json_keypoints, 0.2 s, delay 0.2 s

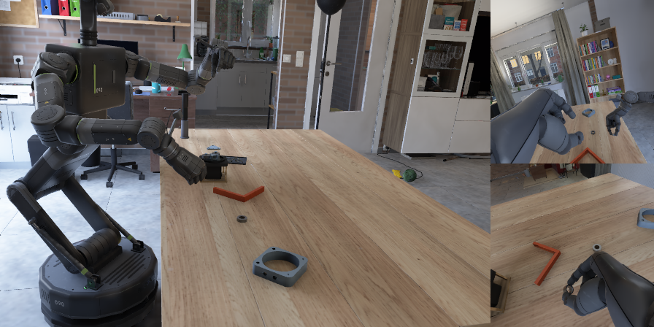R 614 -256 101, -13 66 -74, 97 -5 -22, 6, tips 15 31 124, 16 60 126, 7 44 67, -10 41 59, -21 40 54. L 531 70 399, 9 -68 -73, -68 49 -54, 15, tips 15 -26 125, 15 -68 126, 6 -43 74, -10 -40 65, -22 -39 59. Base. Camera 1132 -1343 536, -30 90 -31, 94 33 5
{"right": {"points": [630.0, -334.8, 189.5, 601.5, -255.3, 103.4, 626.3, -256.5, 97.8], "thumb": [15.3, 31.4, 124.0], "index": [15.7, 60.1, 125.9], "middle": [6.5, 43.7, 66.8], "ring": [-10.3, 41.3, 59.4], "little": [-21.4, 40.3, 53.9]}, "left": {"points": [520.4, 151.6, 485.7, 519.0, 78.1, 389.3, 542.5, 61.1, 408.1], "thumb": [15.1, -26.0, 124.7], "index": [15.5, -67.6, 125.6], "middle": [6.4, -43.4, 73.6], "ring": [-9.9, -40.1, 65.4], "little": [-21.6, -39.2, 59.1]}, "base": [0.0, 0.0, 0.000]}

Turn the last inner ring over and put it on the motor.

{"right": {"points": [616.6, -325.5, 180.1, 588.9, -223.2, 122.8, 607.9, -223.5, 116.6], "thumb": [16.1, 37.1, 122.5], "index": [16.1, 54.8, 124.0], "middle": [6.4, 43.6, 67.1], "ring": [-10.5, 41.5, 59.1], "little": [-21.1, 40.1, 54.3]}, "left": {"points": [535.8, 108.2, 389.5, 531.5, 17.5, 309.0, 552.3, 1.9, 333.4], "thumb": [15.1, -25.1, 124.9], "index": [15.3, -68.5, 125.7], "middle": [6.4, -43.4, 73.7], "ring": [-9.9, -40.3, 65.8], "little": [-21.3, -39.2, 59.3]}}
